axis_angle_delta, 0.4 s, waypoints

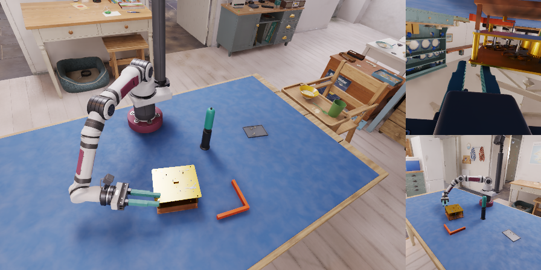R 477 -144 90, 51 85 -9, -86 51 -1, 21. Camera 864 -286 812, -57 43 -70, 51 85 11

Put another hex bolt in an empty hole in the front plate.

position: -0.2 -0.4 0.3; gripper: 1.2
